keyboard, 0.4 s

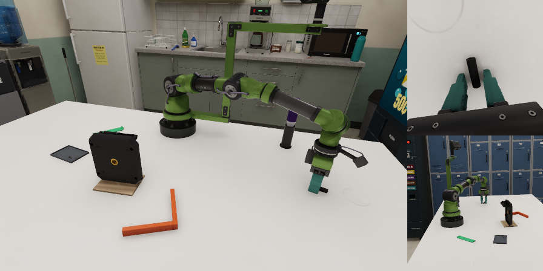R 364 456 545, 1 100 0, -53 0 -85, 30. Camera 468, 1 47 89, 100 -3 0

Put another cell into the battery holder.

> x12
